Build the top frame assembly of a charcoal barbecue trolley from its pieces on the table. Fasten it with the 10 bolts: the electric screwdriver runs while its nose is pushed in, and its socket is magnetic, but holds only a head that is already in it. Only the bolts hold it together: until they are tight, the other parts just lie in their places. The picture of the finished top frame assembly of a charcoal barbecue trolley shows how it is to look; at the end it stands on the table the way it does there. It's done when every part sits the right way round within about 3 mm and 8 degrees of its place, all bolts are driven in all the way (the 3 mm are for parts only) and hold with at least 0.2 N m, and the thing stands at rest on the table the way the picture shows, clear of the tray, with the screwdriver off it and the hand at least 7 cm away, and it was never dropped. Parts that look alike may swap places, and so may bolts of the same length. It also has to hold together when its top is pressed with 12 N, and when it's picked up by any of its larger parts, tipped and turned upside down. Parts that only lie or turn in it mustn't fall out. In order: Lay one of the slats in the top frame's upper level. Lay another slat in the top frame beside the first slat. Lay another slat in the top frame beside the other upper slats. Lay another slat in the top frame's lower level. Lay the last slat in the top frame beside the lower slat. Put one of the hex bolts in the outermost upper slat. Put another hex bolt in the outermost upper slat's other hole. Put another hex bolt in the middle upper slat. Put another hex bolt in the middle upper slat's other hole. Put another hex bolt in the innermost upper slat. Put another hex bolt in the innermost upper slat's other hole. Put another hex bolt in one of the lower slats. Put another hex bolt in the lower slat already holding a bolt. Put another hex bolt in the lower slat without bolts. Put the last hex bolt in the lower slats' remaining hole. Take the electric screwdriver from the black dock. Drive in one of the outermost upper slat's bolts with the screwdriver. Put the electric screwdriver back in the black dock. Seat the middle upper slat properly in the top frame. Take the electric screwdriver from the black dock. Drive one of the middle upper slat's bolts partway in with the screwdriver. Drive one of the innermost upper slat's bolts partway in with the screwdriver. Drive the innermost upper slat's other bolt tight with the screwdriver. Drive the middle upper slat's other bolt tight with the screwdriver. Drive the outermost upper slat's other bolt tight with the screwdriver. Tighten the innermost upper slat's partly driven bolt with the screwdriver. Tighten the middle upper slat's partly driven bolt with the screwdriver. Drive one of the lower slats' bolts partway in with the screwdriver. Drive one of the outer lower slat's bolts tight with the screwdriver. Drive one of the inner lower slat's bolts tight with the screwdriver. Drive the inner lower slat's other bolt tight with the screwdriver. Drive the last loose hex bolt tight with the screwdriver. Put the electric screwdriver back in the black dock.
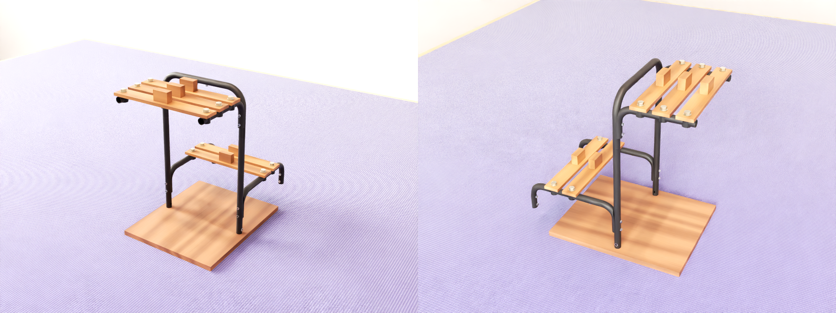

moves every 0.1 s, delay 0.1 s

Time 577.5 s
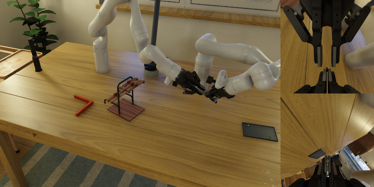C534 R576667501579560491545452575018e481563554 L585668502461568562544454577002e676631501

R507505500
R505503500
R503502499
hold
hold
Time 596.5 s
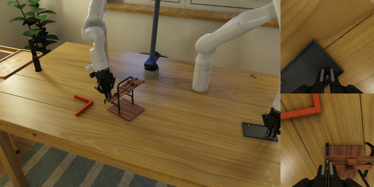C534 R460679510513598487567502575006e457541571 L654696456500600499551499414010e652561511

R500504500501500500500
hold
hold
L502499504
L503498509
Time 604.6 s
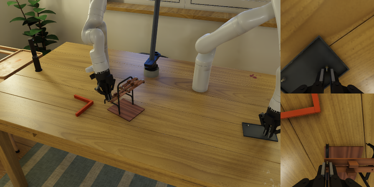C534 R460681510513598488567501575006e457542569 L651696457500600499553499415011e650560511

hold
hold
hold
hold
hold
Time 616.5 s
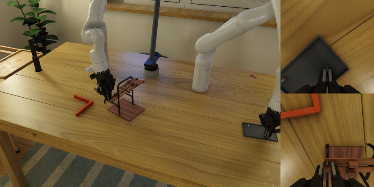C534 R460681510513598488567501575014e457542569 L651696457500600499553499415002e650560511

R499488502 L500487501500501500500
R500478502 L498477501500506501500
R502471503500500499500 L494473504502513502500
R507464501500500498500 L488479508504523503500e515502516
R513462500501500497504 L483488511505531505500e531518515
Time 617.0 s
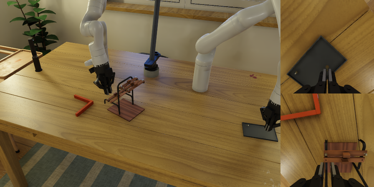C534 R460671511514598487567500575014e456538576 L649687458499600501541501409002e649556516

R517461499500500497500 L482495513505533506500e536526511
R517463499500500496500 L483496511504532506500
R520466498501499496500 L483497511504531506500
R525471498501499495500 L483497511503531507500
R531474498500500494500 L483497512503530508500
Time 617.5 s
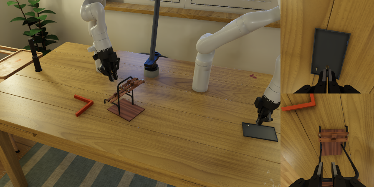C534 R470651510520597487566496575018e454533588 L638684463492599511482509402002e662565521

R534481497500500493500 L483497512503530509500
R538487496501500492500 L483496511502530509500
R541493496501500491500 L484496512502530510500
R542496496500499491500 L482496512502530511500
R541498495500499491500 L482496511501530511500
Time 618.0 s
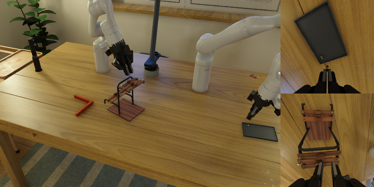C534 R490643509533593488565486575018e455532589 L627682469485596522430505428002e668573520

R542500496500500490500 L482495511500531512500
R543499495500500490500 L482496512500531513500
R544499495500500490500 L482496513500531513500
R544500496500500490500 L482496513500530514500
R544500497500500490500 L481495512499530515500
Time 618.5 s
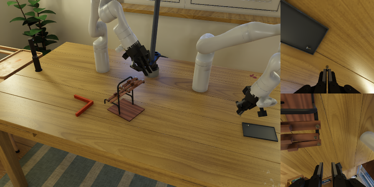C534 R510643507547587489562476575018e459535584 L617679475479593531405488473002e673583518

R544500496500500490500 L481496512498530516500
R545499495500500490500 L481495513498531517500
R546500496500500490500e513509487 L481495514498531518500e508532490
R547500497499500490500 L480495513497531519500
R547502496499500490500 L480496513497531519500
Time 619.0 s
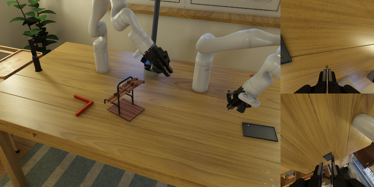C534 R535642505562578490556465575018e464539578 L606676483473587541413459529002e678597514

R545508495500500490500 L480495514496530520500
R543515495500500490500 L480495514496530522500
R539525496500500491500 L481495514495530523500
R534533497500500492500 L479495513495530523500
R529537497500500493500 L478494514494530524500e495542485
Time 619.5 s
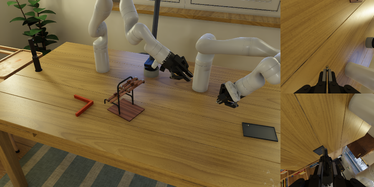C534 R559648503574566490549456575018e471548567 L596672492467579551464439571002e680614508

R526534497500501495500 L478494515494530526500
R522527497500501497500 L480495514494527525500
R519520498 L482496512494523523500
R514514497499500499500e512513493 L487497509495517517500e494519493
R511510499 L491498506497511511500
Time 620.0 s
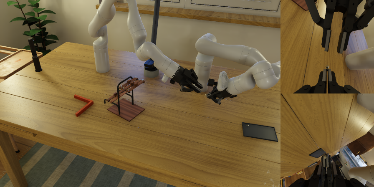C534 R573665501579561491546452575018e478560555 L586669501462570561536450579002e676635501

R506505499 L496499502499505505500
L499500501501501502500
L500500500
hold
R500500500
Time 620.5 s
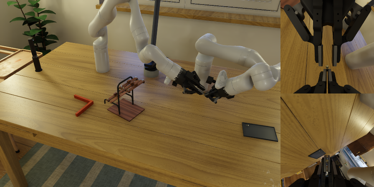C534 R576667501579560491545452575018e481563554 L585668502461568563544454577002e675638499

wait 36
R501501500
R504503499
R507505499
R507505500
R504503500
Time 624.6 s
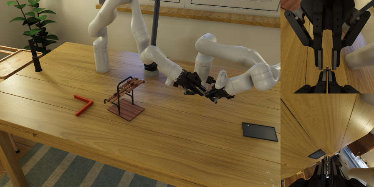C534 R578668501579560491545452575018e482564554 L585668502461568563544454577002e675638499

R502502499
hold
R500500500
hold
hold
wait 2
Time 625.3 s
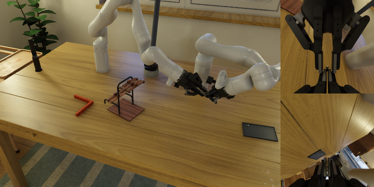C534 R578669501579560491545452575018e482565553 L585668502461568563544454577002e675638499

R500500500500500500482
hold
hold
hold
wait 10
L500500500499500500505
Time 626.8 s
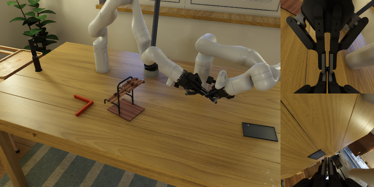C534 R578669501579560491545452575006e482565553 L585668502461568563544454577002e675638499

L500500500499500500504
hold
hold
hold
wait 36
R499499500 L501500499e501494500
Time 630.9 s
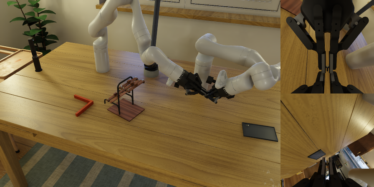C534 R578669501579560491545452575006e482565553 L585668502461568562544455577010e675638500

R494496501 L506501497e504486504
R489493505 L513502494501498498500e507480508
R483492515500500502500 L521504490503492492500
R481493527500500504500 L524505488504486485500e509471513
R481496536500501506500 L520505490505480479500
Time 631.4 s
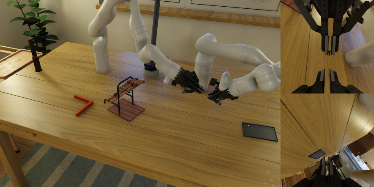C534 R574666504579561491546453575006e480561556 L590669500462569562538451578010e678631503

R480499542500500507500 L515504492505475476500e504455512
R474501538500500509500 L513505492505473476500
R465500529500500511500 L513505492505473477500
R459501522500500512500 L513505493504473478500
R457501517500500512500 L513504493503473479500
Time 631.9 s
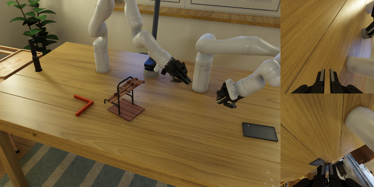C534 R560665522570571489553460575006e474547570 L597672494467578553479439576010e679610509

R455501513500500511500 L513504493503473480500
R455501512501500511500 L512504492503472481500
R456502512501500512500 L512504492502472481500
R457502511500500512500 L512505493502472482500
R456502512500500512500 L512505494501472483500
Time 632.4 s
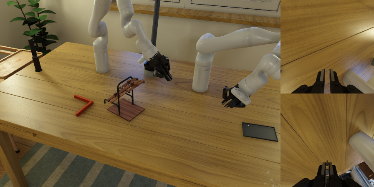C534 R537665530554583489560471575006e467538582 L603676489473586543425453546010e676591515

R457501511500500512500 L513504493501471484500
R458501511500500512500 L512503492500471485500
R457502512500500511500 L512504493500471486500
R457502510500500511500 L512504494500471487500
R458502508500500511500 L512504493499471487500
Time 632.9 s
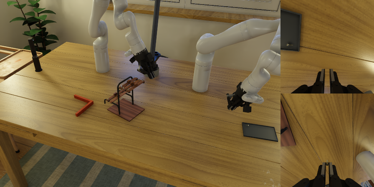C534 R516665536538592489564483575006e463533594 L609679484478592533403476502010e670576520

R459503504500501511500 L512504493499471487500
R459506495500501510500 L511504494499471488500
R461508488501500509500 L511503493498471489500
R465510483501500508500e510505488 L511503493497471490500
R471512481500500506500 L512504493497471491500
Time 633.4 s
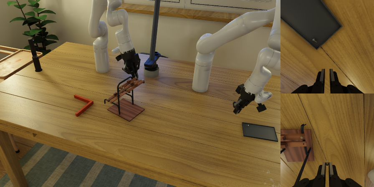C534 R492667536520597488566495575006e461531597 L617682479485597521417499445010e662563523

R476513481500500505500 L512504494497471492500
R484513484500500504500 L511503494497472492500
R491514490 L511503494496471493500
R496515494 L511503493496471493500
R498512496499501501500 L511504494496471494500
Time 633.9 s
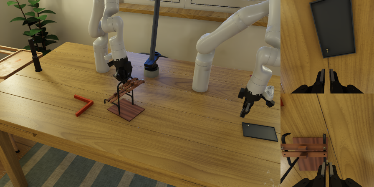C534 R482674528513599489566500575006e465535588 L625684476492599509458505409010e653554525

R500510498 L510504493495472495500
R501506499 L510509495495476495500
R500503500 L506515496496481497500
L504518498498488498500
R500500500 L502516500
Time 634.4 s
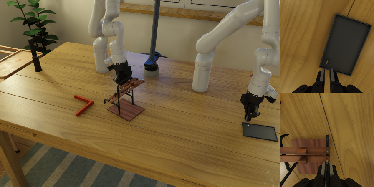C534 R481679527512599488567501575006e467537584 L631688473499600500505500400010e645549523

L500510500
L500504500499500500500
hold
hold
hold
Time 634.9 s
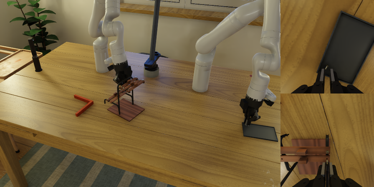C534 R481679527512599488567501575006e467537584 L632693473499600498509499400010e645551519

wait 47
R500501500 L501501500500498500500
R500503499501500501500 L502502500500496500500
L501503500
L500505500500498500500
L499505500
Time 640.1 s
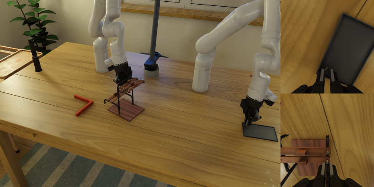C534 R481680527511599489567501575006e468538584 L632694473499600498512498401010e645551519

L500505500500500500500
hold
L500502500
hold
hold
hold
L500501500
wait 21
R500502500 L500497500
